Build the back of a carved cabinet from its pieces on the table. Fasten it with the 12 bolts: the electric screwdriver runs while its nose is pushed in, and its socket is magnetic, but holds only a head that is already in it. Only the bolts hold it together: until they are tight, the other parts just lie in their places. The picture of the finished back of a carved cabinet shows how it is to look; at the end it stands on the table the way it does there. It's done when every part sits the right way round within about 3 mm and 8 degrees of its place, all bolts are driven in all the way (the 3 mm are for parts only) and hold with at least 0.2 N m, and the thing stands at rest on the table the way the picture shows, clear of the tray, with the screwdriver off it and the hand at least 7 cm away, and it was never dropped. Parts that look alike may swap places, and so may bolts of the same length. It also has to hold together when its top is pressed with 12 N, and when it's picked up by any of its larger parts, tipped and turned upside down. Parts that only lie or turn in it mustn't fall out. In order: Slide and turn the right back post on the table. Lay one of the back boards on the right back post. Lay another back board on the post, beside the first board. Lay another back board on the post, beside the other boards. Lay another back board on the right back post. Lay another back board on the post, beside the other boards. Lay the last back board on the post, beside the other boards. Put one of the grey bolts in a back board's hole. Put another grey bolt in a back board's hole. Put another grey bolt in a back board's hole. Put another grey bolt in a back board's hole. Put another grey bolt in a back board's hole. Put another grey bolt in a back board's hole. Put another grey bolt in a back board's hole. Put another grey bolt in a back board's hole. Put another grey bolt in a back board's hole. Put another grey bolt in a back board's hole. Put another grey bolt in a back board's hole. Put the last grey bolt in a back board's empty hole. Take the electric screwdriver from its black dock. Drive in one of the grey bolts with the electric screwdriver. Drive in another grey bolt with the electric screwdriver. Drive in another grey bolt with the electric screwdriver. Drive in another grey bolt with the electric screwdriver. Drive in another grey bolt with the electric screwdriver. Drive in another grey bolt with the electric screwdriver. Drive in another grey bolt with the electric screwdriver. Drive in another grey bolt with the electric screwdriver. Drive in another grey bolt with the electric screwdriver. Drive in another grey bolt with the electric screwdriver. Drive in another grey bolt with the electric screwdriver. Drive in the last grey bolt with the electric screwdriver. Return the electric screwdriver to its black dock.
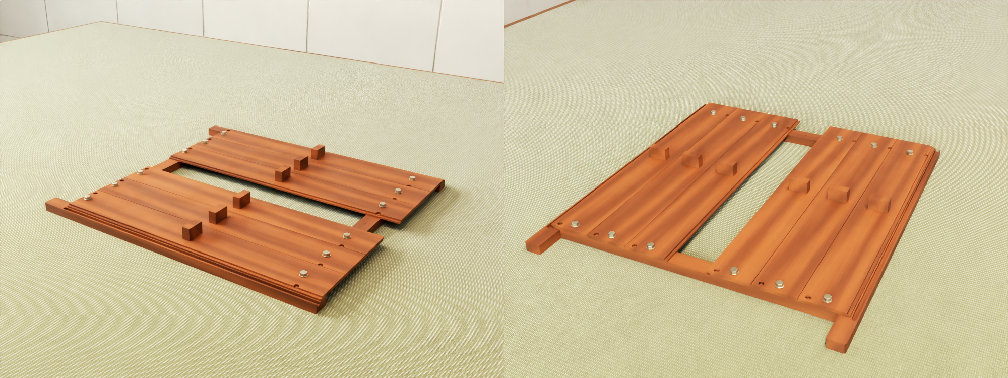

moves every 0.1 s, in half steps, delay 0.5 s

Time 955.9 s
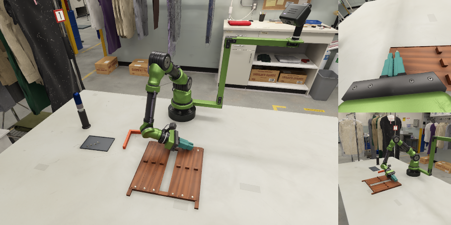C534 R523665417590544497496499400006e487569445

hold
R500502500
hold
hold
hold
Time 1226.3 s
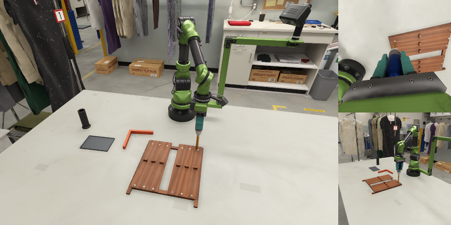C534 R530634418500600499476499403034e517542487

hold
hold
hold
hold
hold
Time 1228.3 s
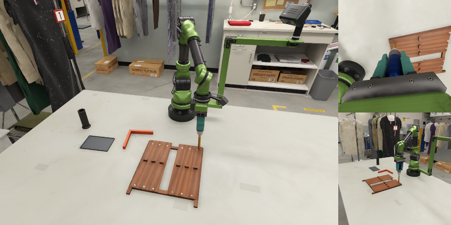C534 R530634416502600496476496403034e517542487

R471500475520500477500
R467504472524500474500
R466506469524500472500
R466510469524500472500
R466514469525500471500
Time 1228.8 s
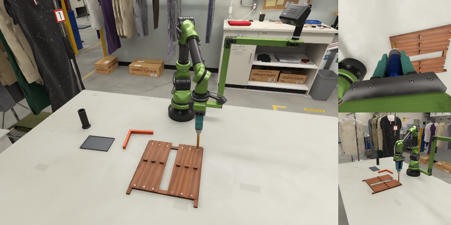C534 R528633417505600502476503403034e516542486

R467518472522502472500
R477508481515502480500
R490494492
R500484500
R504480501499498502500
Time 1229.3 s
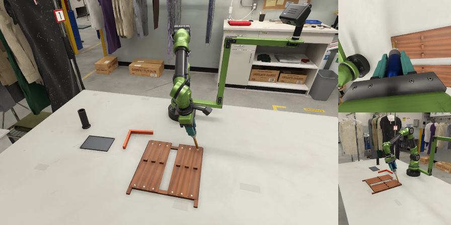C534 R519635409529593524481530407034e511548468

R511476506493498508500
R520472511483500519500
R533474520475500529500
R544478526469498536500
R544486526467498535500
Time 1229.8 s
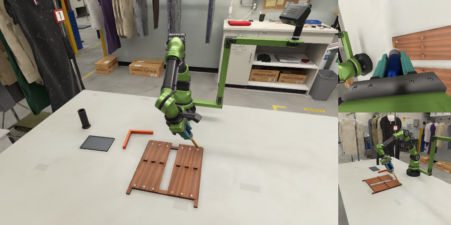C534 R516635406539586532484540410034e505553457

R536492523471500530500
R526500517480500523500
R518506510487500514500
R509506503
R504502501
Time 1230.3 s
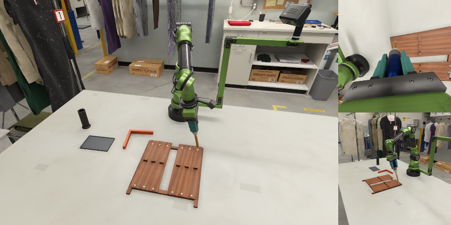C534 R524629410517598513479516404034e513545473

hold
hold
hold
hold
hold
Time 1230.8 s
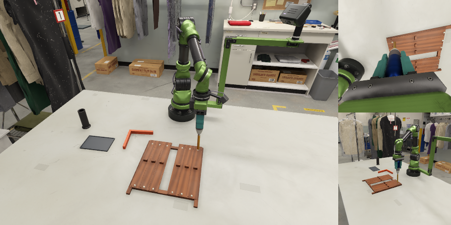C534 R529630414503600498477499403034e516542485

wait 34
R499500502499500502500
R501504509
R503506516
R503508516
R502508511
R501510504
R499510502
R499508502
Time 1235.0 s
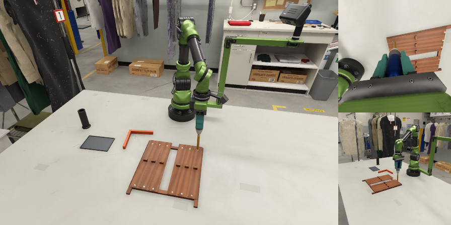C534 R529630414502600498477499403034e517542486

R499504502
R499506502
R499510502
R499512502
R501512503
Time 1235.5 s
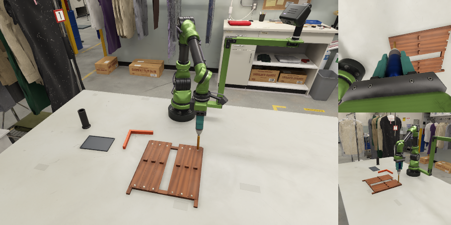C534 R529633417502600498478499403034e517542487

R499512504
R499514504
R499512504
R499512504
hold
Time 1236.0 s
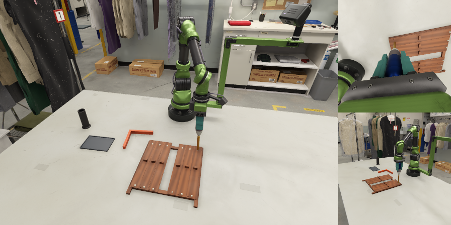C534 R529634417502600498477498403034e517542487

R498514506
hold
R500514506
R498516506
hold
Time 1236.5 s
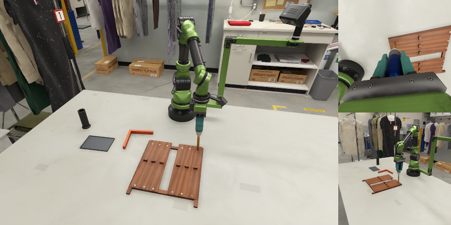C534 R529635417502600497477498403034e517542486

R498518506
hold
R500518506
R500520506
hold
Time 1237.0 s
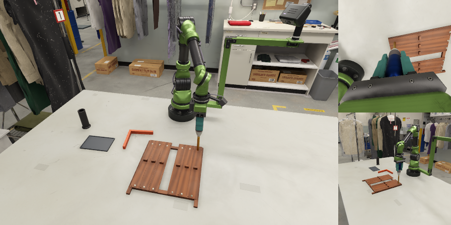C534 R529635417502600497477497403034e517542487

R497520508
hold
hold
hold
hold
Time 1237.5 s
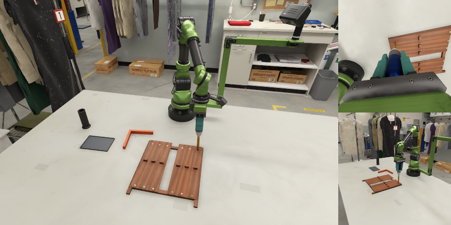C534 R529635417502600497477497403034e517542487

hold
hold
hold
hold
hold
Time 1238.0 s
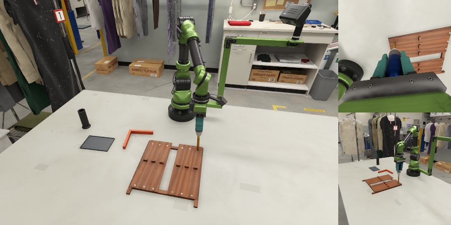C534 R529636417502600496478497402034e517542487

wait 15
R499514504
R499502497
R494494492508500496500
R484494486511500487500
R472500482513500479500
R463502479517500474500
R459506477519500470500
R457510477519500470500
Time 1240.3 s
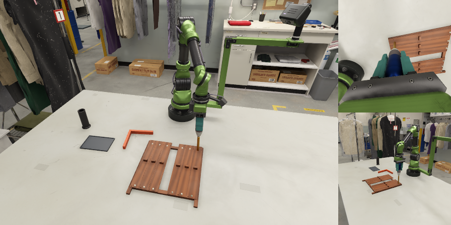C534 R529635417503600497477498403034e517542486

R460514476519500470500
R462518476519500470500
R469516481515500475500
R482504490506500487500
R495490496
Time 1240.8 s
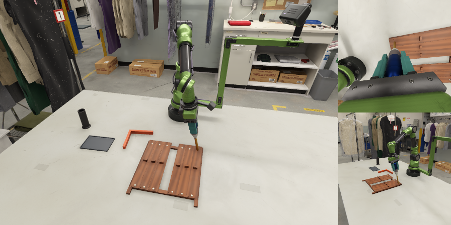C534 R522635412523597512479517404034e513545474

R501480498
R503476492499500502500
R504472476497500508500
R508472452494500513500
R513478424487500519500
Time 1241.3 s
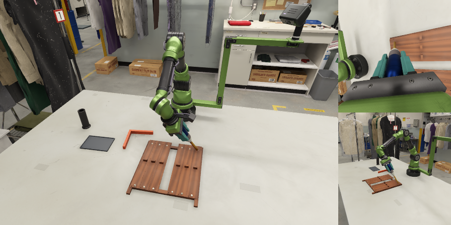C534 R513639407545586525486535407034e504553459

R514484403483500526500
R511488394481500530500
R505490392481500530500
R502492395481500530500
R500492403482500528500
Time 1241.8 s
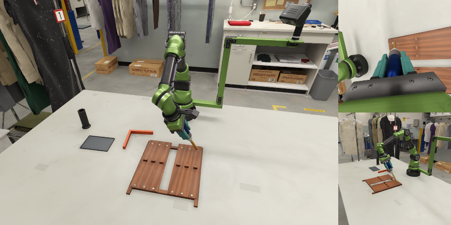C534 R514633402540589523484531406034e506552459

R498492415484500522500
R496496433488500517500
R496506456492500512500
R498512476496500507500
hold
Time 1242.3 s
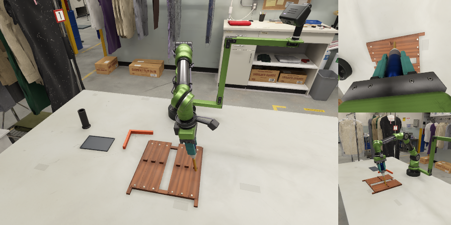C534 R517629375516598508478512403034e512561446

hold
hold
hold
hold
hold
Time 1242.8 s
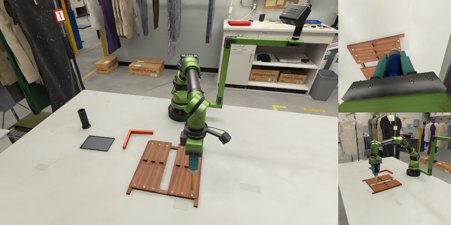C534 R516630360502600499477500403034e516570438

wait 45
R499502491
R500504483
R498506482
R498504487
R499504491
R499506497
R500508500
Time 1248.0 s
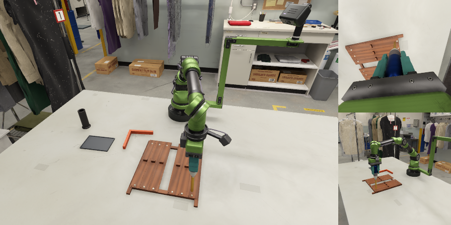C534 R516631358502600499477500403034e516571437

R501506503
R501506503
R501510503
R501512503
R499512502
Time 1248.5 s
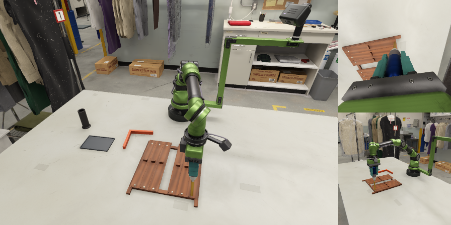C534 R516633356502600499477500403034e516575434

R499514502
R499516502
hold
R501516504
hold
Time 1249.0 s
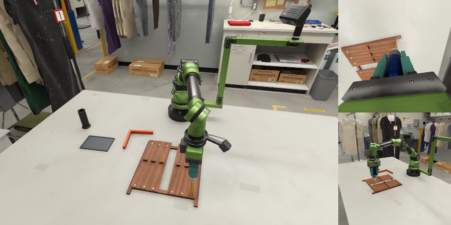C534 R516634356502600499477499403034e516574434

R499518504502500501500
R499520502
hold
R499522504
R501522504
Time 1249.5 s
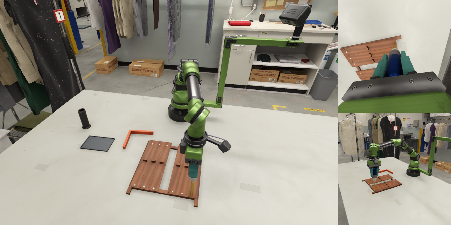C534 R516635357502600498477498403034e516573435

R501524504
hold
R499526504
R499528504
hold
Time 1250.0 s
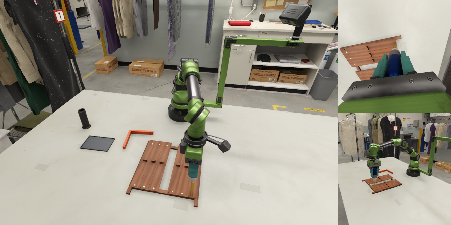C534 R516635357502600498477498403034e516573435

R501530504
R501528504
hold
hold
R499526504
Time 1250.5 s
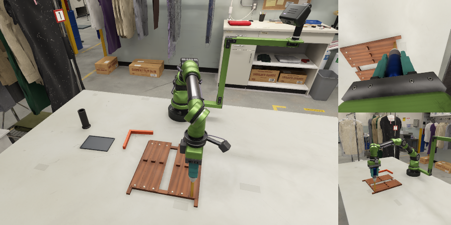C534 R516635357502600497477498403034e516573435

hold
hold
hold
hold
R501526504
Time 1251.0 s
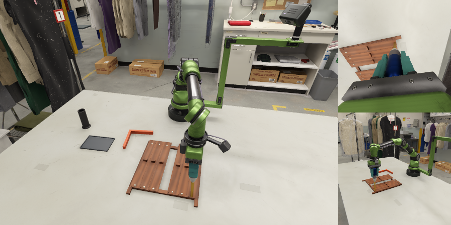C534 R516635357501600497477498403034e516572435

hold
hold
hold
hold
hold
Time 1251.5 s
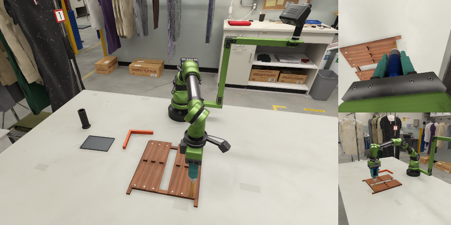C534 R516636357502600497477498403034e516573435

hold
hold
Re527508495
hold
hold
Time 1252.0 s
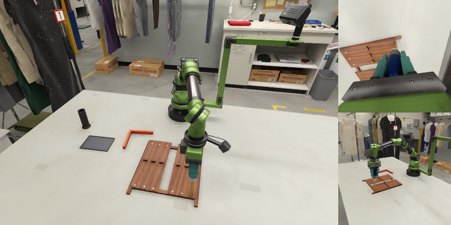C534 R516636357501600497478498403034e516572435

hold
hold
hold
hold
hold
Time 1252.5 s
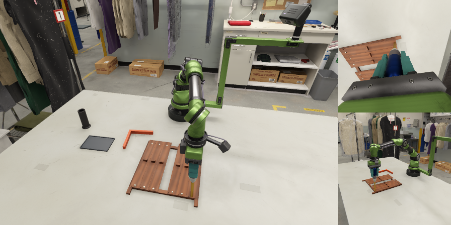C534 R516636357501600497478498403034e520573435

hold
hold
hold
hold
hold
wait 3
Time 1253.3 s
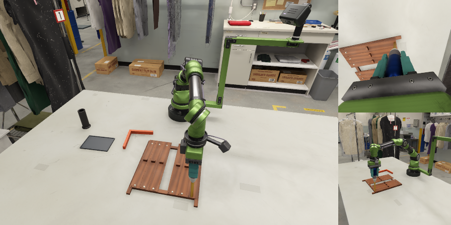C534 R516636357501600497478498403034e520573435

hold
hold
hold
hold
hold
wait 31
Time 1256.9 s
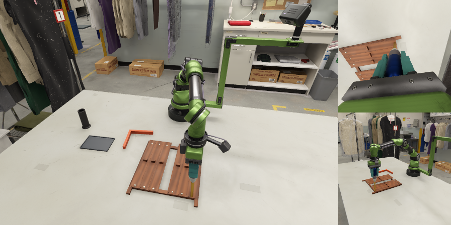C534 R516636357501600497478498403034e520573435

hold
hold
hold
hold
hold
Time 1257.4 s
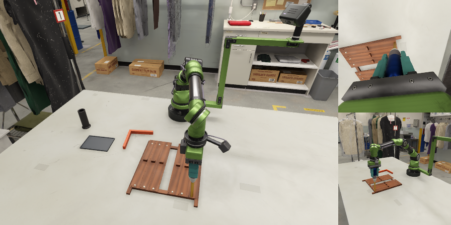C534 R516636357501600497478498403034e520573435

hold
R500516500
R500500494
R493490496499500496500
R479494505491500484500
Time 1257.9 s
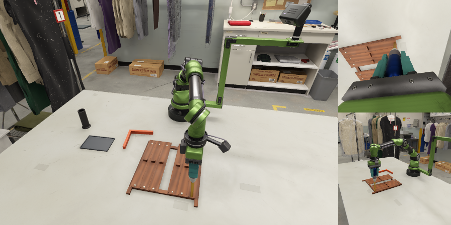C534 R516636357501600497478498403034e520573435

R469500517483500475500
R464502524480500472500
R464504526480500472500
R462508525481500470500
R462510525481500470500
R464514526483500471500
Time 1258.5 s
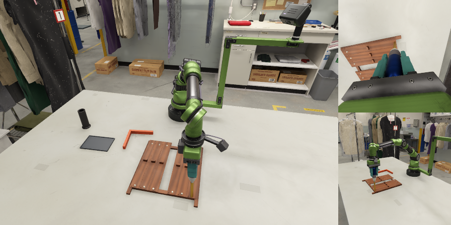C534 R514635357507600496477498403034e517572436

R473510518487500476500
R487500508494500487500
R497488503
R500480500
R501472498504500508500
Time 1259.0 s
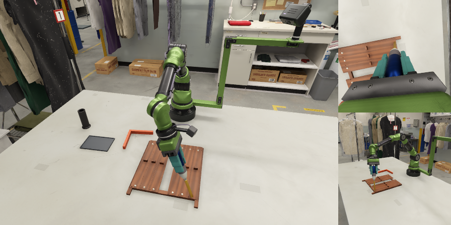C534 R504637363533592477475486404034e504561447

R508466496511498517500
R513466492517498529500
R520472486525500538500
R522480484526500543500
R522488486522500539500
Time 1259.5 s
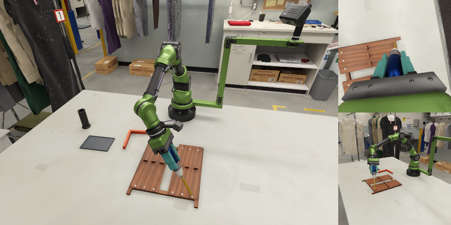C534 R501636366543586472474482405034e499560450

R518498489517500529500
R511506493512500519500
R503508497507500511500
R503504499
hold
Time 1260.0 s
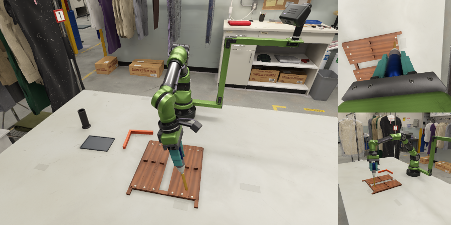C534 R505629363517598489478493403034e510562445

hold
hold
hold
hold
hold
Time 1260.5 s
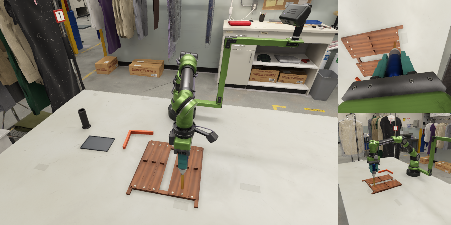C534 R507630362501600499478499402034e516568439

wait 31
R499500496
R498504487
R496508482
R498510482
R498508489
R499508496
R500506500
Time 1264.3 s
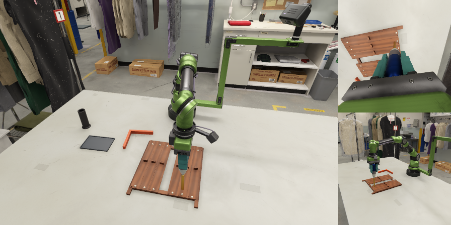C534 R507630361501600498478499402034e516568439

R502506501
R499506502
R499508502
R499512504
R499514502
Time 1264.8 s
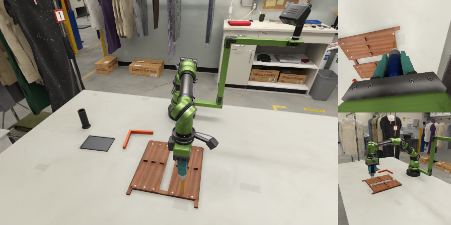C534 R507633358501600498478499402034e515573435

R499514502
R501516503
R501516504
R501516504
R499518504
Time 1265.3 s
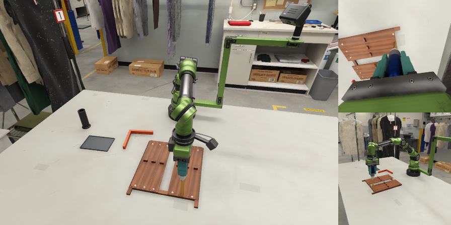C534 R507634358501600498478498402034e515572436

hold
R499518502
R499520502
R501520504
hold
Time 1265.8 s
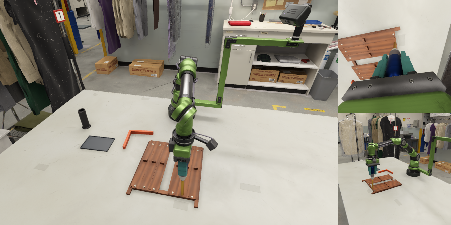C534 R507635358501600497478497402034e515571436

R501522504
hold
hold
R499524504
hold
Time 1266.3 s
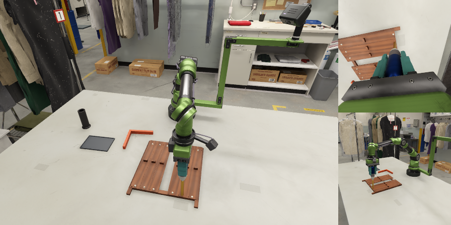C534 R507635358501600497478497402034e515571436

R501524504
R501524504
hold
hold
R501524504
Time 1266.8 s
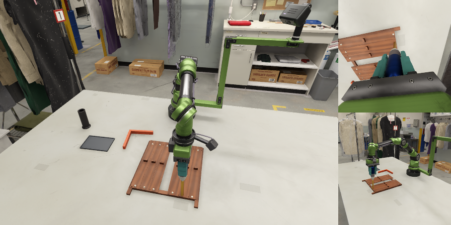C534 R507635358501600497478497402034e515571437

hold
R501526504
hold
hold
hold
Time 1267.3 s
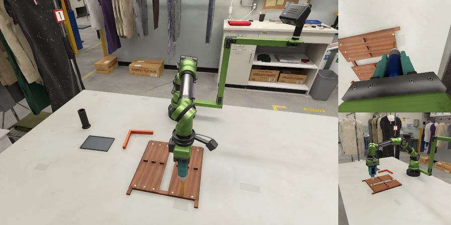C534 R507635358501600497478497402034e515571437

hold
hold
hold
hold
hold
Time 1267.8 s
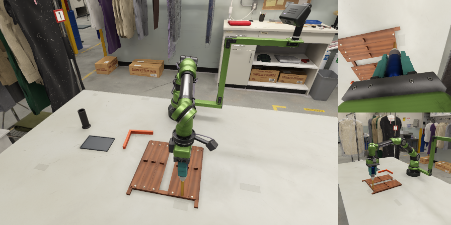C534 R507636358501600497478497402034e515571437

hold
hold
hold
Re515510493
hold
